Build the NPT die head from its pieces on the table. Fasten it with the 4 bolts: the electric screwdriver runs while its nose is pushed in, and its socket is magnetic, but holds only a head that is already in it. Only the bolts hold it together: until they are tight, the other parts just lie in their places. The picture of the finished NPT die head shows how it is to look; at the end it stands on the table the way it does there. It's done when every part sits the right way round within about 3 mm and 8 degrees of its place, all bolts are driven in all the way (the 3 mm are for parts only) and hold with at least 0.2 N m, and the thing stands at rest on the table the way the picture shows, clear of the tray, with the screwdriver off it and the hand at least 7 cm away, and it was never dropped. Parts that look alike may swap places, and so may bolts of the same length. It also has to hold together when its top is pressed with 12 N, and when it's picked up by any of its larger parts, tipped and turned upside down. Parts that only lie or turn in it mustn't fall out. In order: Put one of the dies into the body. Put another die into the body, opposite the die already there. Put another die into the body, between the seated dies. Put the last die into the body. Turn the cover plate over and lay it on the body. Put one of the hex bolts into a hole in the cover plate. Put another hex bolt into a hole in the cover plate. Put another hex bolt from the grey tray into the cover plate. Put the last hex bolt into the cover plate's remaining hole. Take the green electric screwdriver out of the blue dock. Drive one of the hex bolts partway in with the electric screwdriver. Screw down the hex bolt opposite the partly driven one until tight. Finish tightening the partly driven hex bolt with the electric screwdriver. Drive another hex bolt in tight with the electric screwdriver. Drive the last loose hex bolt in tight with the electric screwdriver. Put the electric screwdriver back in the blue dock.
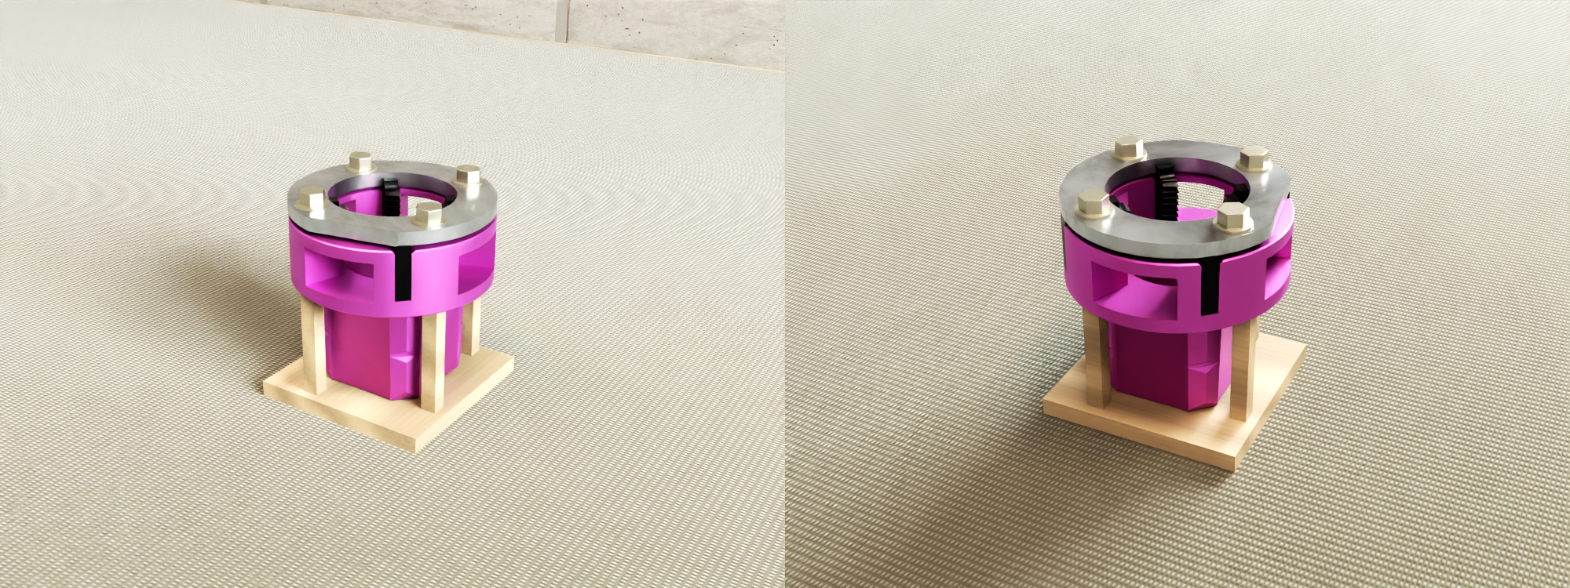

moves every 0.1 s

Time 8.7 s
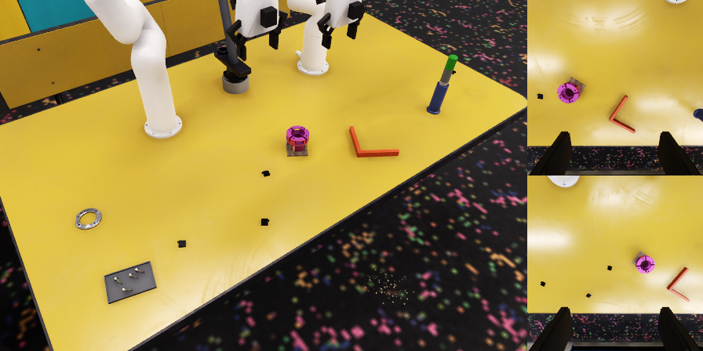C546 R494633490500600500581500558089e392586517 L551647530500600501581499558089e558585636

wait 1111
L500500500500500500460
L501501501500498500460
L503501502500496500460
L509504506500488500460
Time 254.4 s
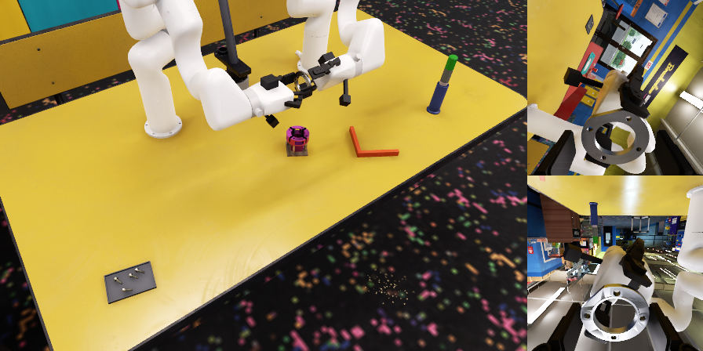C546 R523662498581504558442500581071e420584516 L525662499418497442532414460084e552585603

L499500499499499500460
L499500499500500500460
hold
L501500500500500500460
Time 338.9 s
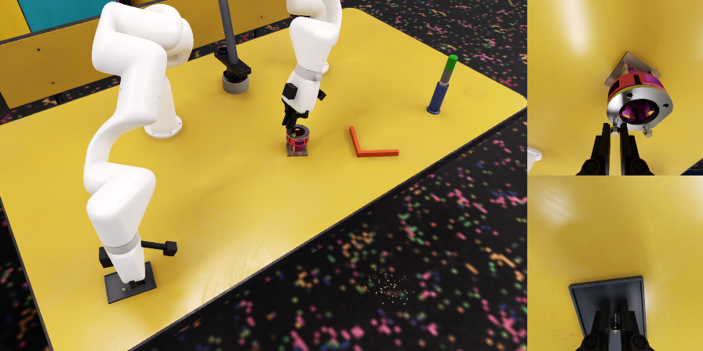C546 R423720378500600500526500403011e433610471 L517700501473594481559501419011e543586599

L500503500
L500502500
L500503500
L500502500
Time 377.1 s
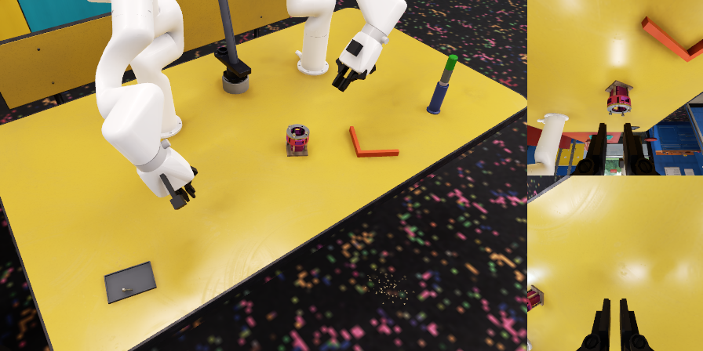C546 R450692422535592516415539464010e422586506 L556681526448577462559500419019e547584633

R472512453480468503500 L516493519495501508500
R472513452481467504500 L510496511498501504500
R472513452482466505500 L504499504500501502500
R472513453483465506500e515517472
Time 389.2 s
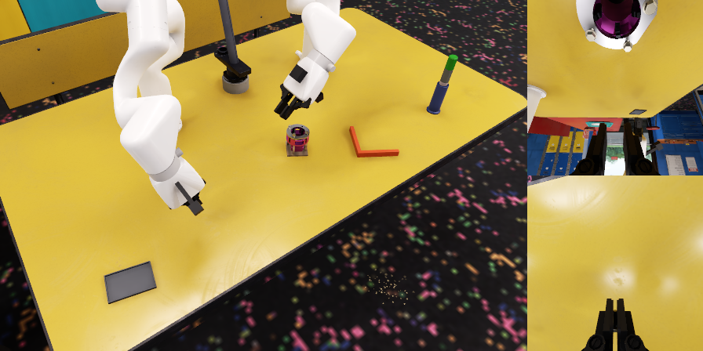C546 R457700421532594512420534450004e426587504 L510680489442571460558501418019e544585603

R533493544518527498500 L500500499
R533492545519528499500
R534492544519527500500
R533493545520527500500
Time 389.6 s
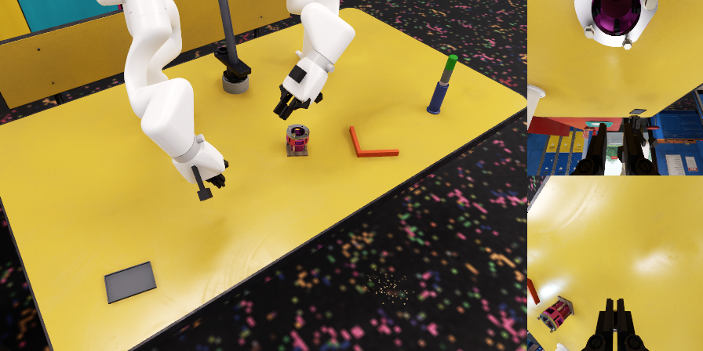C546 R470697439540589521409542494004e419584511 L510680489442571459558500419019e544585603

R534493546521526500500
R533492546521526501500
R533491545521525502500
R532491545522525503500
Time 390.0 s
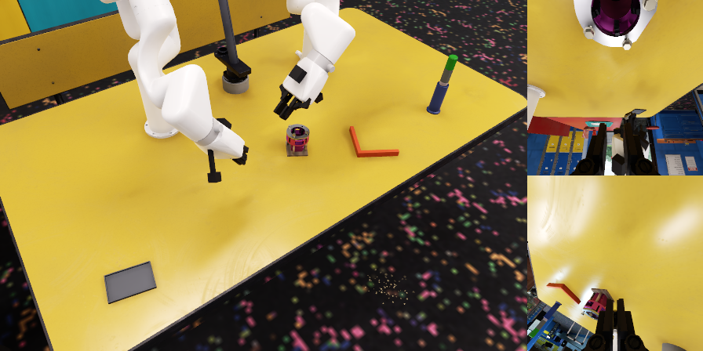C546 R482694456547583529413537534004e412583516 L510680489442571459558500419019e544585603

R533491544523524504500
R534491544523523504500
R531493541521521504500
R526494536519518504500
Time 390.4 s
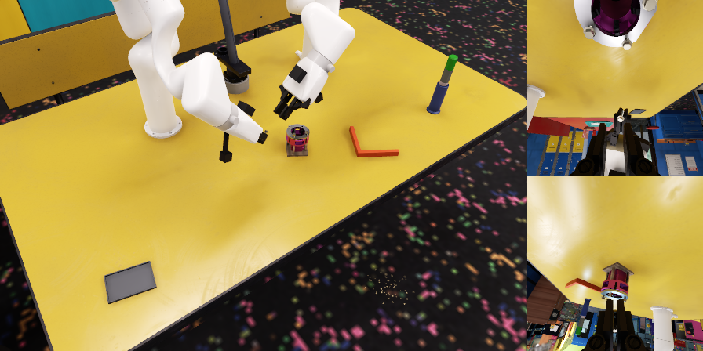C546 R497690476554575538432513572004e410583519 L510680489442571459558500419019e544585603

R519495527514513503500
R511497515508508501500
R505499506504504500500
hold
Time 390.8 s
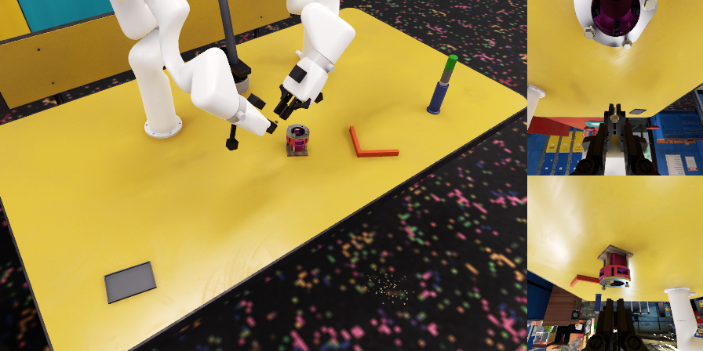C546 R503689484558571541442500581004e409583520 L510680489442571459558500419019e544585603

R500500500
hold
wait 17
L499500499
L497502498
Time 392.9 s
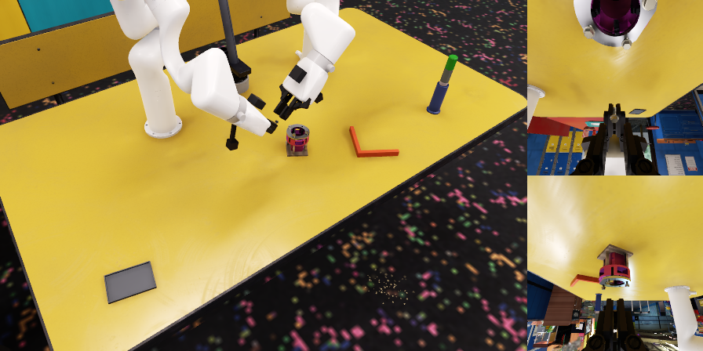C546 R503689484558570541442500582004e409583520 L510680489442571459558500419019e544585603

L495505497
L493508496
L493508495
L494507496
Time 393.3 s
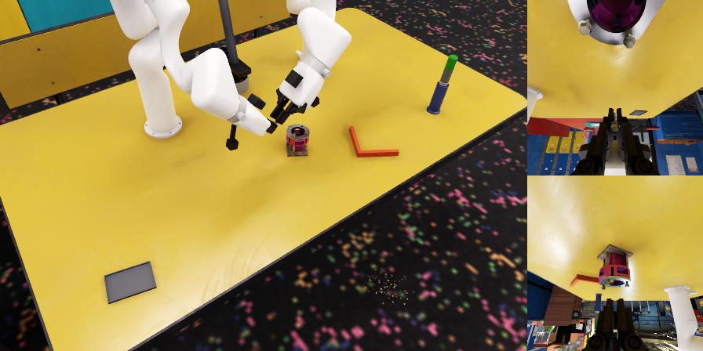C546 R503689484558570541442500582004e409583520 L508683487442571459558500418019e543586600

L497503498
L499502499500500500481
hold
hold
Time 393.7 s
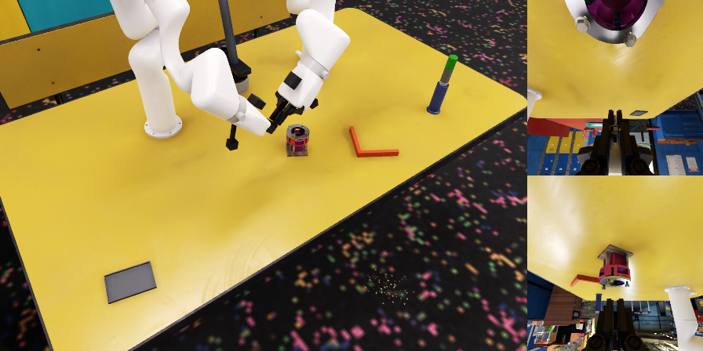C546 R503689483558570541442500582004e409583520 L507683487442571459558500418011e543586599

L500500500
hold
hold
hold
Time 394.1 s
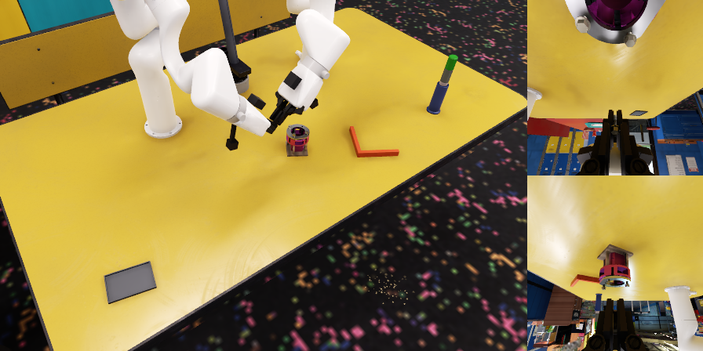C546 R503689483558570541442500582004e409583520 L507683487442571459558500418011e543586599

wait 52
R500500500500500500514
R500500500500500500505
hold
hold
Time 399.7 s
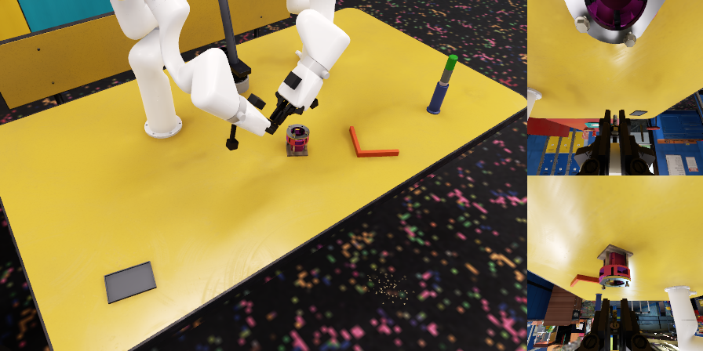C546 R503689484558570541442500582012e409583520 L507683487442571459558500418011e543586599

hold
R497498498
R493496495
R487493490e488501500
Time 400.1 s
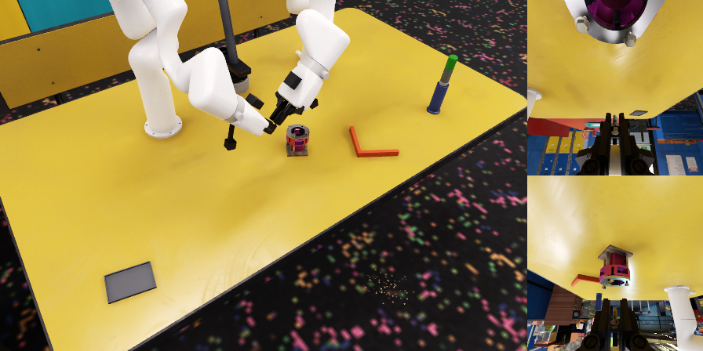C546 R501688482558570541442500582011e408583520 L507683487442571459558500418011e543586598

R481491488
R476489487 L501500501500500499500
R474488489 L504502504502500497500
R471487489 L510504509505500493500
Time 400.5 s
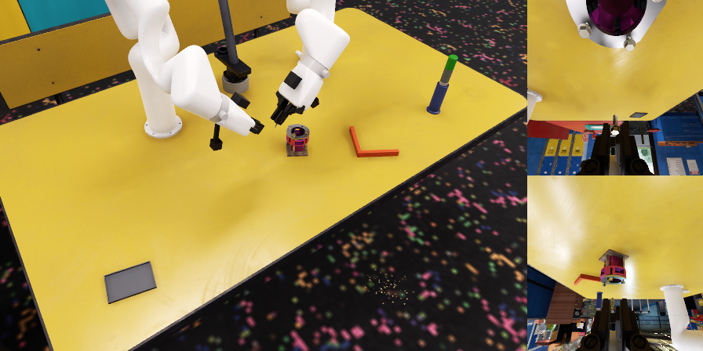C546 R491683477558570541442500582011e400584522 L508684488444573461558500418011e543586599

R471487490500499501500 L518508516509500488500
R475489491 L527511524513500483500
R483492495 L533514529515500480500
R491495497 L532516528515500480500
